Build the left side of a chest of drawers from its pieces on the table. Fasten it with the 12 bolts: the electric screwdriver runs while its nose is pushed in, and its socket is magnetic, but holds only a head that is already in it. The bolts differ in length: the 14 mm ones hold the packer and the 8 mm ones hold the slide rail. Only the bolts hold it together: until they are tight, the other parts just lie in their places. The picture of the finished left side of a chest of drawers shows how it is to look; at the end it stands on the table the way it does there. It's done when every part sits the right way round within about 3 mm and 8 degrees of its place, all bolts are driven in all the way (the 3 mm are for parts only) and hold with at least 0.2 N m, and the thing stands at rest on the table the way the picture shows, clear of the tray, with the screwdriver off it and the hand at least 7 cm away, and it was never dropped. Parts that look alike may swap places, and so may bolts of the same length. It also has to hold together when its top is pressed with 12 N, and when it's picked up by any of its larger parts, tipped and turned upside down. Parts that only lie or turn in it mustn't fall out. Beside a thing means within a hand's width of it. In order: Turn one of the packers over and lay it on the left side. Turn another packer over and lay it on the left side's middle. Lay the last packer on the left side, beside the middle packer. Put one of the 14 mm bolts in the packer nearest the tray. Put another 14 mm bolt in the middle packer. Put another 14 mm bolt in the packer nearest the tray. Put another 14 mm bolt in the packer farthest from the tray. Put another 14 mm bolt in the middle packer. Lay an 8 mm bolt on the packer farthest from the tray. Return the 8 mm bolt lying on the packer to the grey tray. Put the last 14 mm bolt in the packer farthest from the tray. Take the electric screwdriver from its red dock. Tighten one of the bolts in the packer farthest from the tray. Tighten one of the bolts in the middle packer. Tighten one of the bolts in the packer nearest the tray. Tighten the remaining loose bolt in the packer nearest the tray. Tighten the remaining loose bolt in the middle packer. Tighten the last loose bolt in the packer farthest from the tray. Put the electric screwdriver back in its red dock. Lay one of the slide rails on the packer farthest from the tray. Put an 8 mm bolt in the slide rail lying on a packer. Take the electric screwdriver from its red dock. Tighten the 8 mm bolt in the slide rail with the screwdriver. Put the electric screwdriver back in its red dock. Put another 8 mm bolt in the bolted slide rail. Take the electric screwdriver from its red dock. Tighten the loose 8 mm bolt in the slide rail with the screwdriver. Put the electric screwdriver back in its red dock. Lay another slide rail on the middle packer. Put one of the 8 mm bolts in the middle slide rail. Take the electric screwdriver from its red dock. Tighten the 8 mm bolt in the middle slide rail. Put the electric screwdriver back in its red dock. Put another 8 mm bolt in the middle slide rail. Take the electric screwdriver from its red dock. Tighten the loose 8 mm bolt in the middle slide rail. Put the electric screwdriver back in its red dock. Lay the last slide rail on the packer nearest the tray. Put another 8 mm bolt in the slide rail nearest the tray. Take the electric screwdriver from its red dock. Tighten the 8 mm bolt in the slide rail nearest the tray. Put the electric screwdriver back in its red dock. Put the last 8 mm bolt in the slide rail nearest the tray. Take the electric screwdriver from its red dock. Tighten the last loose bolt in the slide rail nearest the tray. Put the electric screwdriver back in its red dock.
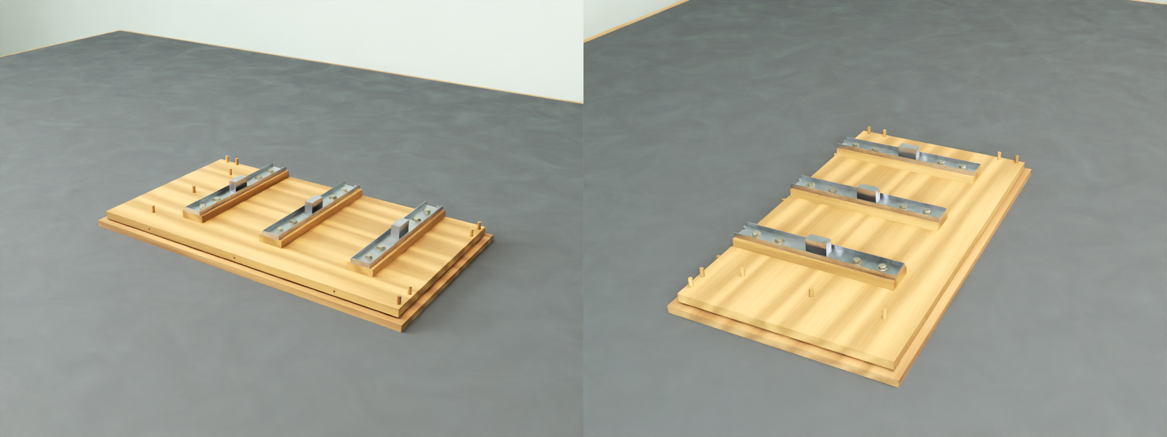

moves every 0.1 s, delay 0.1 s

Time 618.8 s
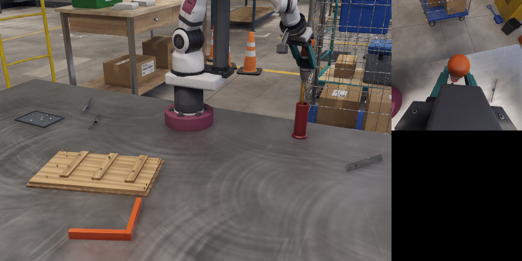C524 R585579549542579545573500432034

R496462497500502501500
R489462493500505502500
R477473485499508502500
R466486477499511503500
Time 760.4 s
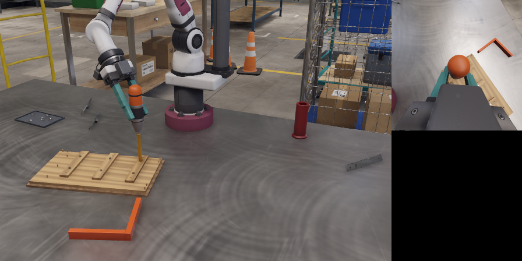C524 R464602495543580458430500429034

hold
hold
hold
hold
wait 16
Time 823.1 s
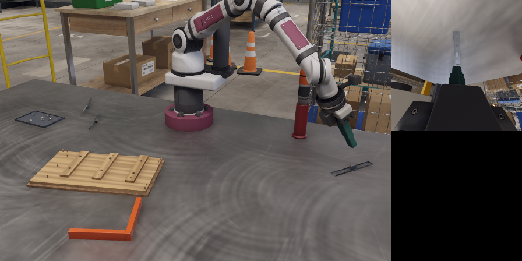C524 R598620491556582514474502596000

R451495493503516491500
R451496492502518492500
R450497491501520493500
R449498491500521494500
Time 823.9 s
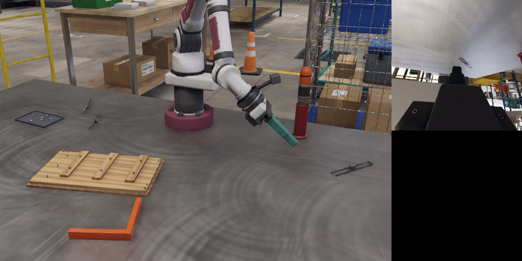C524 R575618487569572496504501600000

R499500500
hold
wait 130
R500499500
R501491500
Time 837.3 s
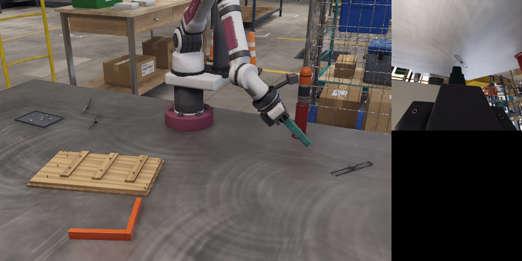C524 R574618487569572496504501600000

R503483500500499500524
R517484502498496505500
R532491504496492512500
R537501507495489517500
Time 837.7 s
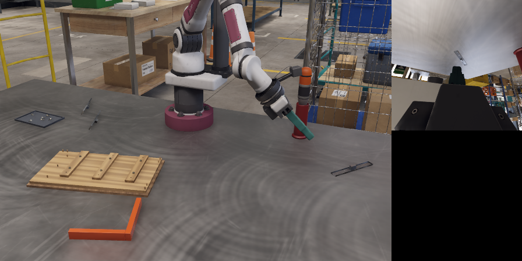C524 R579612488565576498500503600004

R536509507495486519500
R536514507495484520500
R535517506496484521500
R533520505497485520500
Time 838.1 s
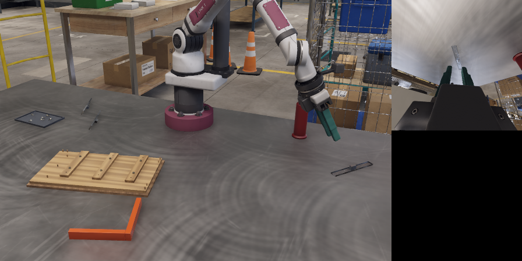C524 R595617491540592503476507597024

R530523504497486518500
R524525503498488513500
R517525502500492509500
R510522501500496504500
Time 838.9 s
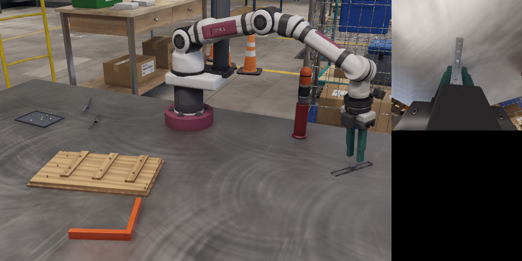C524 R609633493513599506455500589024

hold
hold
hold
hold
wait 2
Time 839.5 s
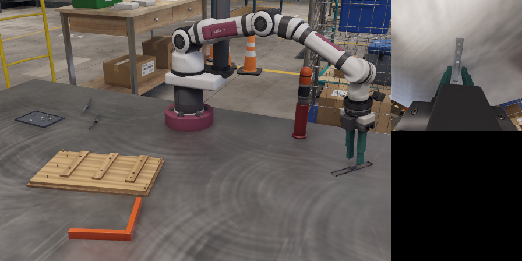C524 R609634493513599506455500589024

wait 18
R500505500
R500511500
R500511500
R500508500
R500505500
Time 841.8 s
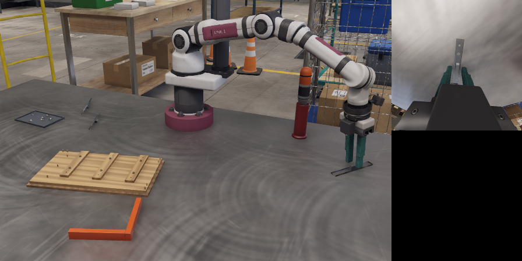C524 R609637493513599506455500589024

R500504500
R500503500
R500502500
hold
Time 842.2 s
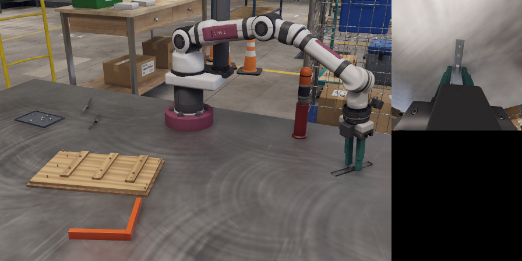C524 R609639493513599506455500589024

hold
R500500501500500500476
hold
R500500500
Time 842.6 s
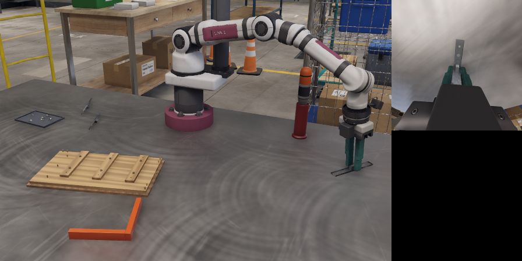C524 R609639493513599506455500589007

hold
hold
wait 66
R500496500
R500487501
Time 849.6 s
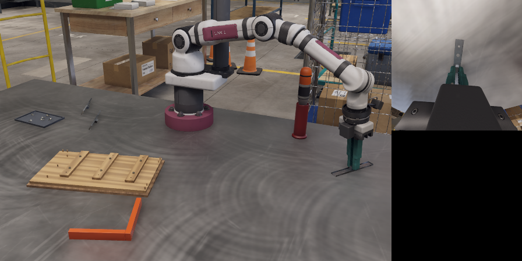C524 R609639493513599506455500589007

R495477501501502500500
R485468501501506501500
R472467500501511502500
R459474498501515502500
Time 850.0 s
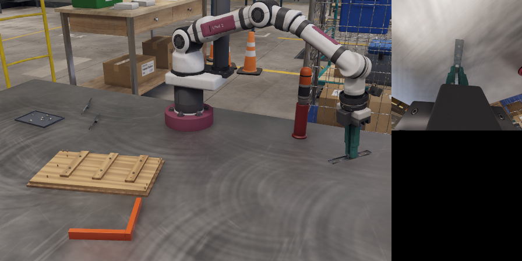C524 R600625493514599505466500594007

R451483497501517503500
R448488498501519504500
R447491499501521504500
R446494500501522504500
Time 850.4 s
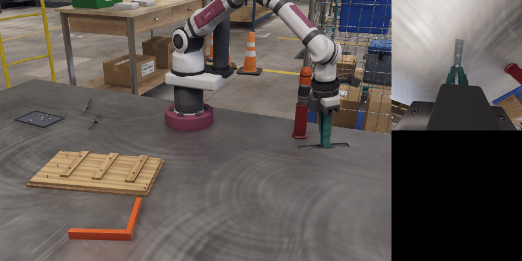C524 R578620492512599502495498600007

R445496499501523504500
R443497496500524503500
R442498495500525503500
R442497495500525503500
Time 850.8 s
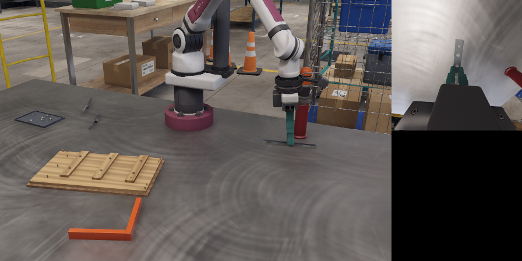C524 R554619491510600499530498595007

R443497496500526503500
R445497498500526503500
R447496499499526503500
R447495498499527503500
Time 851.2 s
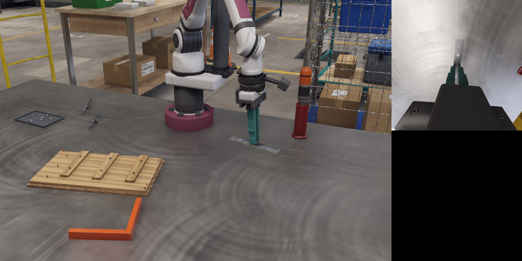C524 R534618490507600495560499580007

R448495497499526502500
R448496498499526502500
R446497498499526502500
R444498499499525501500
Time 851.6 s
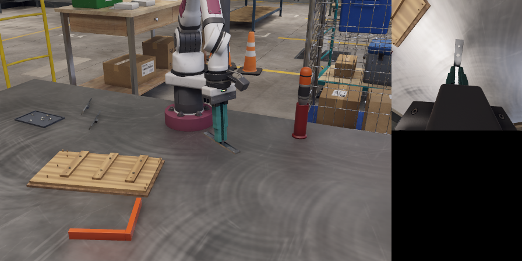C524 R511616489504600492586501551007

R444499499498524501500
R445499500498524501500
R445500500499523501500
R444502500499521501500
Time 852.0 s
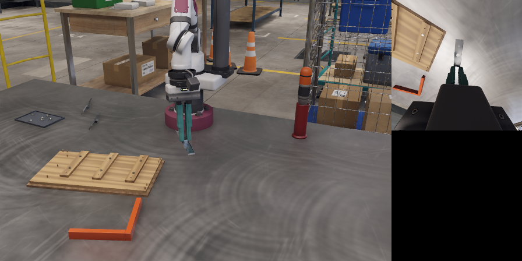C524 R485616489502599488599500515007

R444507499498520501500
R444513499498519501500
R452520499498516501500
R466527499499512501500
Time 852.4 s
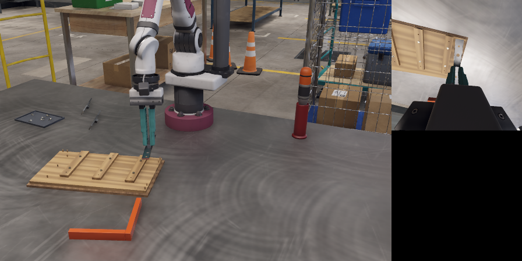C524 R464623489500599486599499489007

R480528499499508501500
R492522500
R498515501
R500509500
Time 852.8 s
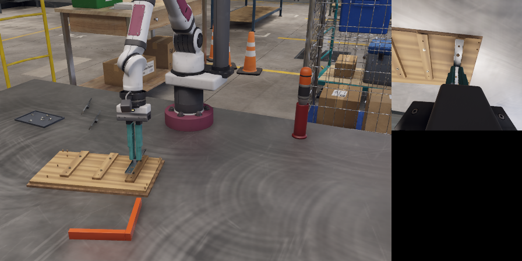C524 R461631489498599485599500485007

R501504500
R501501500
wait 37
R500501500500500500508
hold
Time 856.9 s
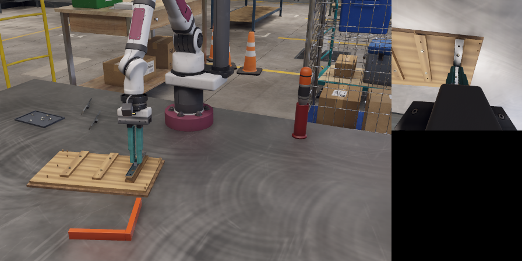C524 R461632489498599485599500485007

R500501499
R500501499
R500502499499500500500
hold
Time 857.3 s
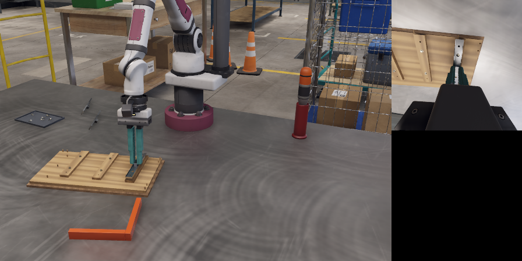C524 R461633488498599485599500485007

R500501500
R500501500
hold
R501502500
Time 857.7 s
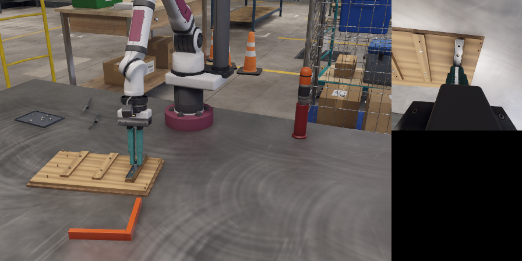C524 R461633488498599484599500485007

hold
R501503500500500500508
hold
hold
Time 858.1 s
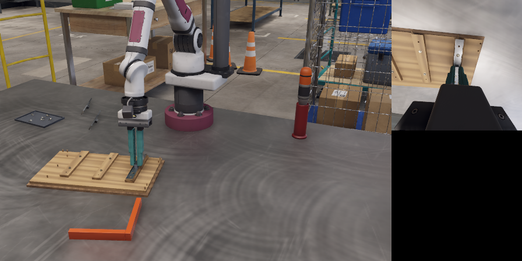C524 R461634488498599484599500485007

hold
hold
hold
hold
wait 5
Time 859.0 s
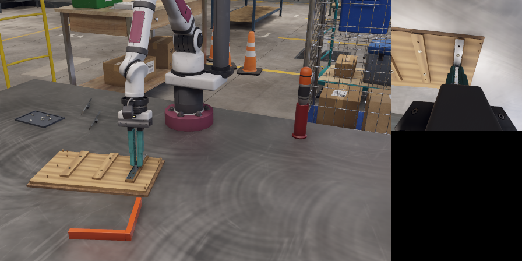C524 R461634488498599484599500485007

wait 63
R500501500
R500501501
hold
R501500501
hold
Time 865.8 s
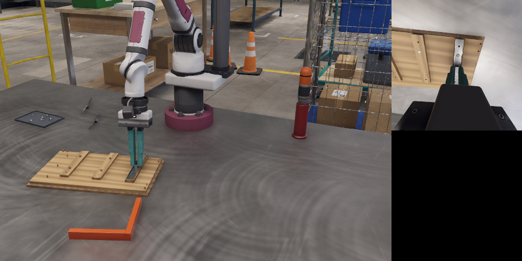C524 R461634488498599484599500485007

hold
hold
hold
hold
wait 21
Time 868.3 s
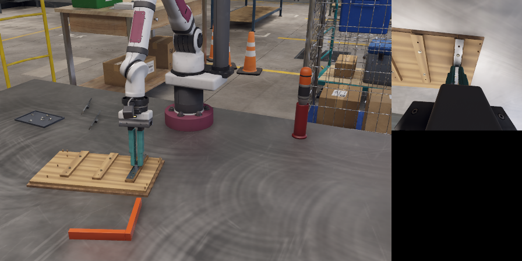C524 R461634488498599484599500485007

hold
hold
hold
hold
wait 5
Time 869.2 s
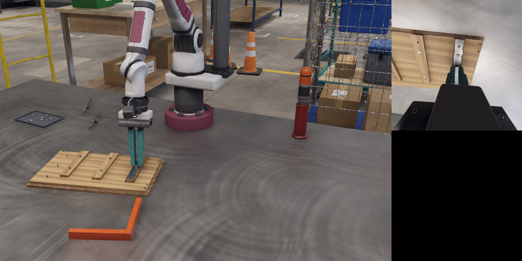C524 R461634488498599484599500485007

hold
hold
hold
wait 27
R500500501501500500490
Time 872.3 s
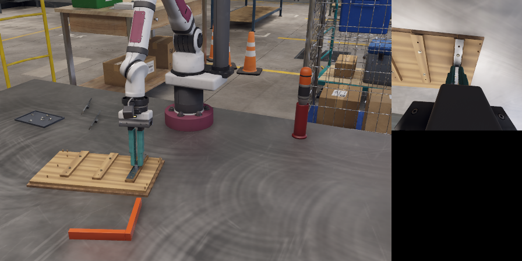C524 R461634488498599484599500485007

hold
R500500500500500500515
R500500500500500500506
hold
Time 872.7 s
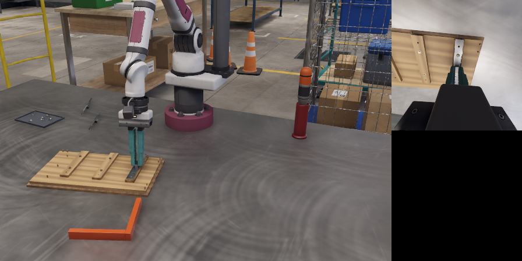C524 R461634489498599485599500484010

hold
hold
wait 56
R498500500
R497500501
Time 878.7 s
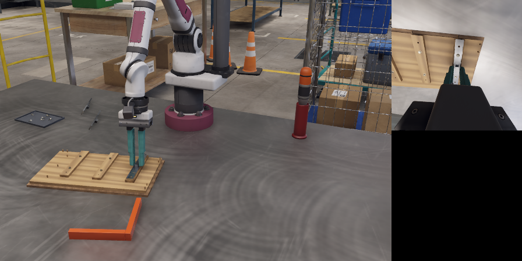C524 R461634489498599485599500485013

R497500501
R498500500
hold
hold
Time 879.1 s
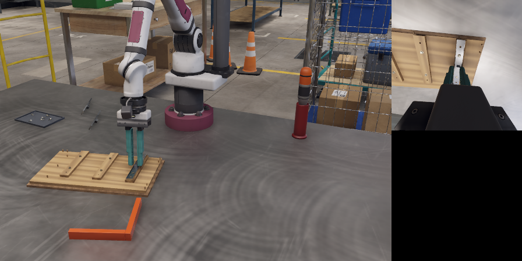C524 R460634489498599485599500485014

R501500500
R502500499
hold
hold
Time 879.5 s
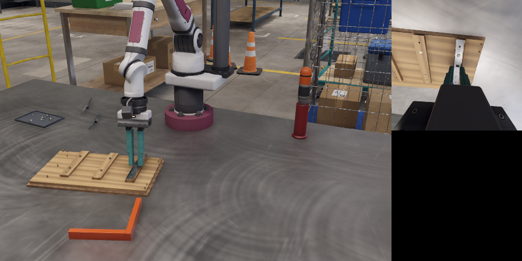C524 R461634488498599485599500484013

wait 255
R501500500
R502500500
R502500500
hold
hold
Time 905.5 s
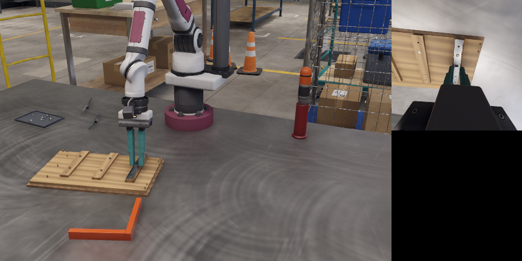C524 R461634488498599485599500484013

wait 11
R500500500500500500496
hold
hold
hold
hold
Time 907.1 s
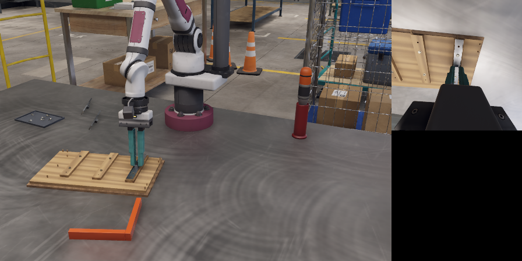C524 R461634488498599485599500484009

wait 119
R500500500500500500505
hold
hold
hold
hold
hold
hold
hold
hold
hold
hold
hold
hold
hold
hold
hold
hold
hold
hold
hold
hold
hold
hold
hold
hold
hold
hold
hold
hold
hold
hold
hold
hold
hold
hold
hold
hold
hold
hold
hold
hold
hold
hold
hold
hold
hold
hold
hold
hold
hold
hold
hold
hold
hold
hold
hold
hold
hold
hold
hold
hold
hold
hold
hold
R500498500
R500489500
